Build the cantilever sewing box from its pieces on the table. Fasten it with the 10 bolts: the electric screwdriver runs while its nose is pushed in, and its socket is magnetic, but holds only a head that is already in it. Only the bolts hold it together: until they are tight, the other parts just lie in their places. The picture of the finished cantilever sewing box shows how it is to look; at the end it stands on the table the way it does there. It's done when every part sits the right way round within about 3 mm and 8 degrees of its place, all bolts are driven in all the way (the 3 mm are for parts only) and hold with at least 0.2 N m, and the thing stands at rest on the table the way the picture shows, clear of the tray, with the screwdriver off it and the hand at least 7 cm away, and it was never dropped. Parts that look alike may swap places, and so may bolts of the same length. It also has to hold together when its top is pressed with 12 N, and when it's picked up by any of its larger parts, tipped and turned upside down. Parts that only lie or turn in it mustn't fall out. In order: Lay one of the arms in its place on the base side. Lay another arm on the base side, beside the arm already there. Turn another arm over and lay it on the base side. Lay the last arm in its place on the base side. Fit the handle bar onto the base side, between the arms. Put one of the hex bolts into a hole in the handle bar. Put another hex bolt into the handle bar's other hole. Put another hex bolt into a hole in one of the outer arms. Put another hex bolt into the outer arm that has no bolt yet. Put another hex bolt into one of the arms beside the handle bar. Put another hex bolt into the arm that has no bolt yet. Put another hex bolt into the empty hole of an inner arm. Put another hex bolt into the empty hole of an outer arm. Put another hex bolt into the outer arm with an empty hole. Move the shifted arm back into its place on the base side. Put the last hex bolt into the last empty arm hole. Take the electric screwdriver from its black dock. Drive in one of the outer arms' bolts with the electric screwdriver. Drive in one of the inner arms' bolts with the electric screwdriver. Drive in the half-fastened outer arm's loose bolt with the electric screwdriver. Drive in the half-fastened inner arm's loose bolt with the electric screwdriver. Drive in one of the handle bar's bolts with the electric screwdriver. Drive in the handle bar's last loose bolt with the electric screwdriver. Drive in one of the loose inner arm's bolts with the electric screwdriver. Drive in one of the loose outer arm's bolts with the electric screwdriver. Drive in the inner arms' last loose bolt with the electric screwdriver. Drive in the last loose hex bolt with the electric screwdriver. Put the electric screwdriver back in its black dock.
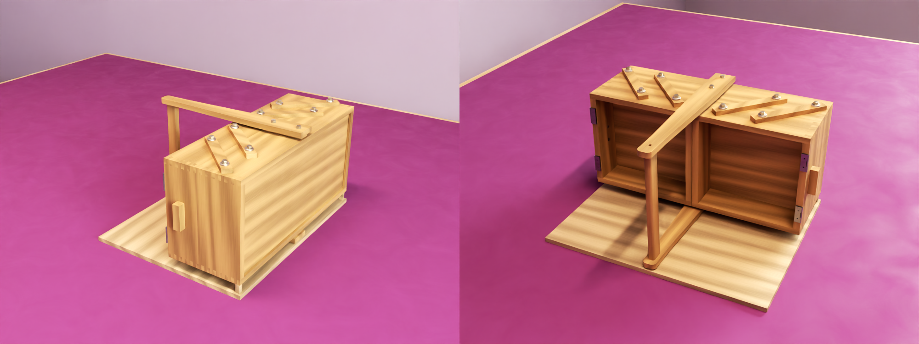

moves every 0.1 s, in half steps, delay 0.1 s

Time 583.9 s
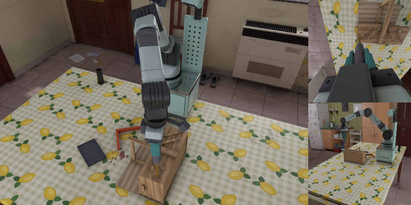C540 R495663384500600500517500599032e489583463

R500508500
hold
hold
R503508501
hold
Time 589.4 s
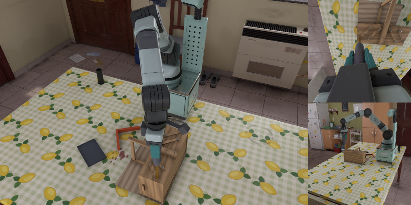C540 R495665384500600500517500599032e489584462

hold
Re592486495
R500508500500502500500
hold
hold
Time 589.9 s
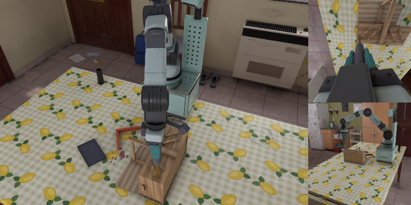C540 R495665384501600500517500599032e498582462

hold
hold
hold
hold
hold
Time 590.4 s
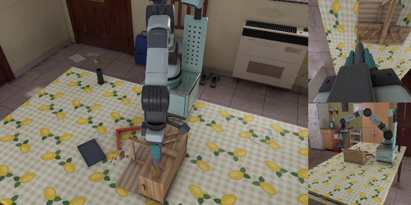C540 R495665384501600500517500599032e500582462

hold
hold
hold
hold
hold
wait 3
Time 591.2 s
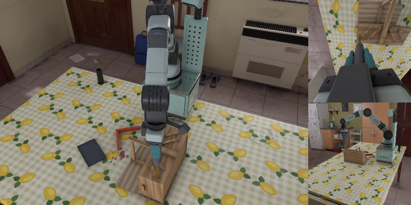C540 R495665384501600500517500599032e500582462

hold
hold
hold
hold
hold
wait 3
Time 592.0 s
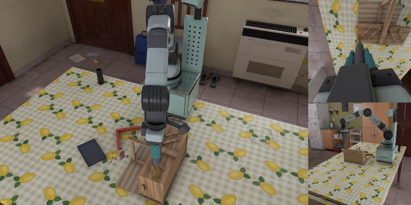C540 R495665384501600500517500599032e500582462

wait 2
R498506501
R498500501
R500492500
R502482504
R506474513
R514474531
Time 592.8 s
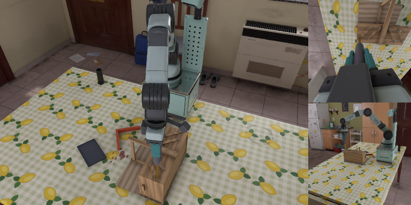C540 R496663385500600500517500599032e501582463

R522486543
R525492550
R520496544
R512500525
R505502511
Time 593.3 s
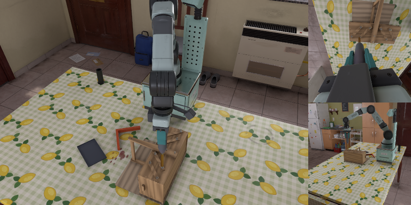C540 R501660395500600500517500599032e503574471

R502502504
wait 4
R499500498
hold
R499502498
R497504499
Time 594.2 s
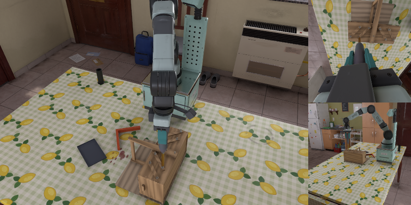C540 R501661396500600500517500599032e503574472

R498508501
R500508500
R500506500
R500504500
R500504500
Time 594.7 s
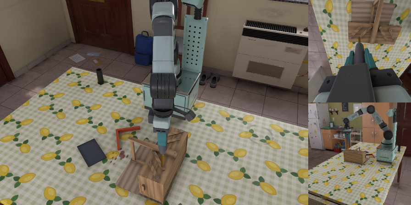C540 R501663396500600500517500599032e503574472

hold
hold
hold
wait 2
R500506500
R500508500
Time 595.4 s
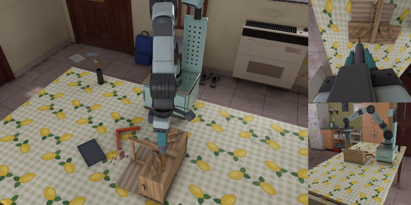C540 R501663396500600500517500599032e503574471

hold
R500506500
hold
R500508500
hold
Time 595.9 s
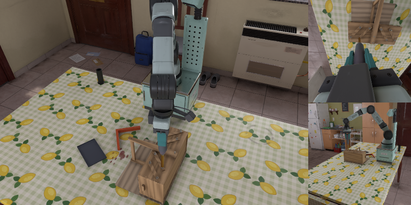C540 R501664395500600500517500599032e503574471

hold
hold
hold
R500508500
hold
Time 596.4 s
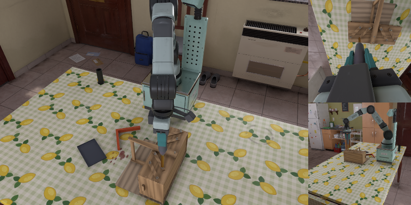C540 R501664395500600500517500599032e503574471

hold
hold
hold
hold
hold
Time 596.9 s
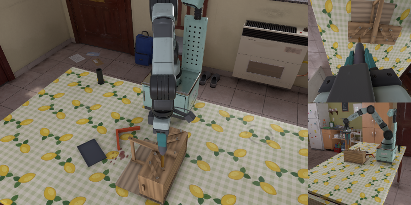C540 R501664395500600500517499599032e503574471

hold
R500508500
hold
hold
hold
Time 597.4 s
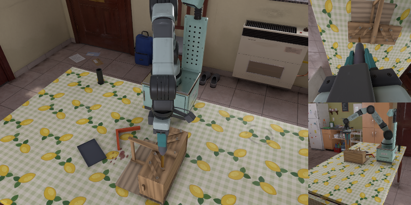C540 R501664395500600500517499599032e503575471

hold
hold
R500508500
hold
hold
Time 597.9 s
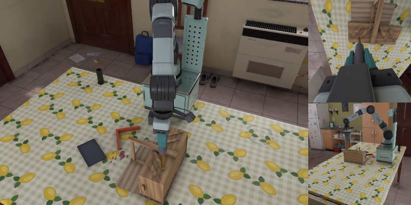C540 R501664395500600501517499599032e503575471

hold
hold
hold
hold
R501508502
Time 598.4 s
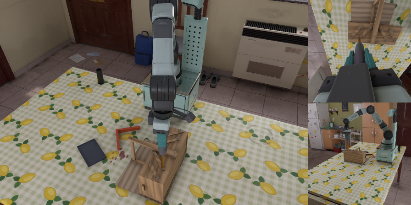C540 R501665395500600501517499599032e503575471

hold
hold
R500506500
hold
hold
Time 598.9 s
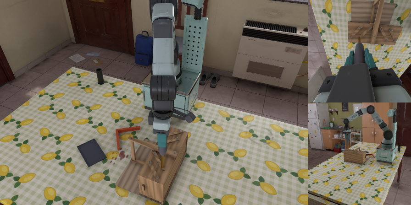C540 R501665395500600500517500599032e503575471

hold
hold
hold
hold
hold
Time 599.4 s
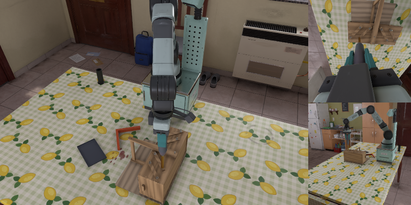C540 R501665395500600500517500599032e503575471

R500508500
hold
hold
hold
hold
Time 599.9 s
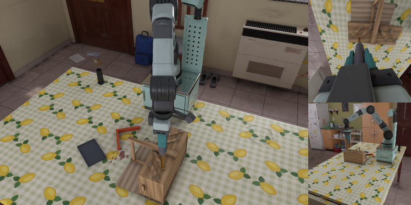C540 R501665395500600500517500599032e503575470

hold
hold
hold
hold
hold
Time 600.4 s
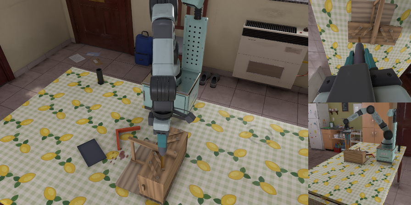C540 R501665395500600500516500599032e503575470

hold
hold
hold
hold
hold
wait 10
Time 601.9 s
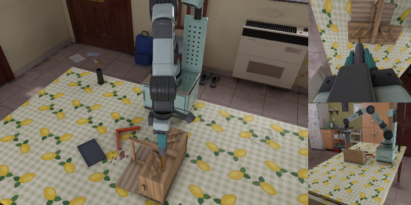C540 R501665395500600500517500599032e503575471

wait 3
R500500500
R500492500
R497482504
R490474507
R471474514
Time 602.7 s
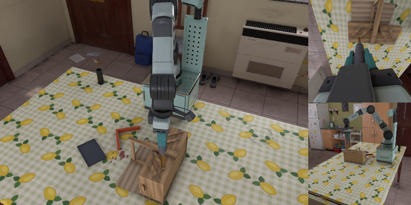C540 R500663396500600500517500599032e503574471

R456484518
R447492524
R453496522
R469502514
R487502506
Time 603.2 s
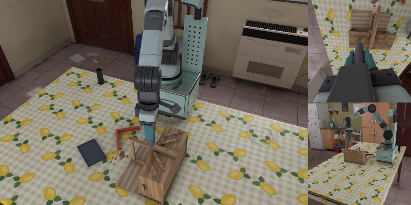C540 R489660401501600500517500599032e500571476

hold
hold
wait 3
R500500500
R500502500
R500504500
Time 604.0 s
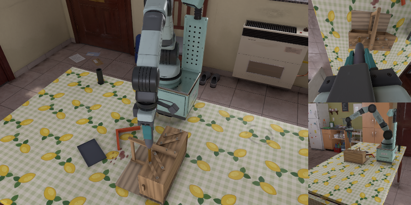C540 R488661401500600500517500599032e499571476

R499506498
R497506499
R498506501
R500506500
R500506500
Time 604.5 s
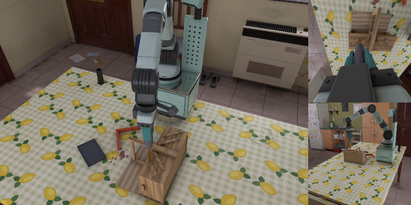C540 R488663401501600500517500599032e499572475

R500506500
hold
hold
hold
hold
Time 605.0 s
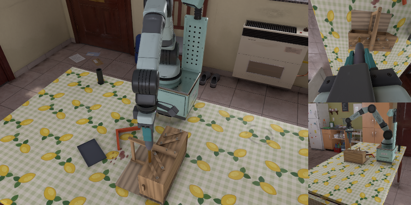C540 R488663401501600500517500599032e499572475

hold
R500506500
hold
R500508500
hold
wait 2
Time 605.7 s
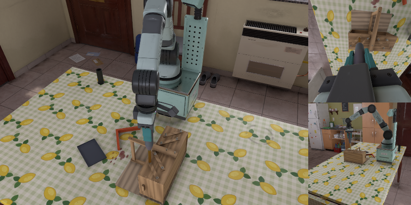C540 R488664401500600500517500599032e499572475

R500508500
hold
hold
hold
R500508500
